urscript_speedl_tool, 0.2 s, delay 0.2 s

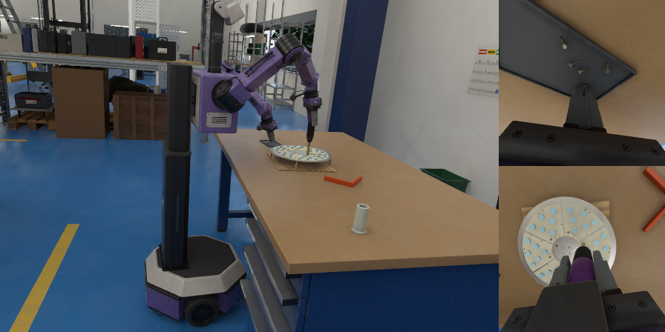R 330 302 1773, 20 98 5, 26 0 -97, 36. L 180 503 2229, 32 91 28, -67 0 74, 2. Base. Camera 523, 2 29 96, 100 -8 0

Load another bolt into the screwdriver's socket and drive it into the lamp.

speedl(in_tool([0.005, 0.000, 0.001, 0.00, 0.00, 0.00]), a=5) # right
rq_move(255) # right
speedl(in_tool([0.000, 0.000, 0.000, 0.00, 0.00, 0.00]), a=5) # left
rq_move(255) # left
set_base([0.000, 0.000, 0.00])
